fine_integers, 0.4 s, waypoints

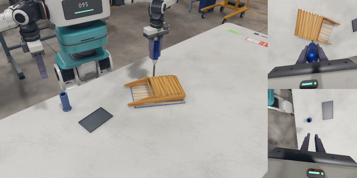R 368 -290 271, 0 0 -100, 100 0 0, 22. L 401 276 210, 0 0 -100, 3 -100 0, 37. Base. Camera 1227 -339 809, -67 39 -63, 51 86 0
36842,-28975,27109,22198,22200,11,2209,40063,27611,21019,-31386,-519,-67,3715,0,0,0

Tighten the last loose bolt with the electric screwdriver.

36845,-28979,27116,22198,22198,11,2209,40286,27596,21019,-31393,-519,-72,2720,-10,-3,-5
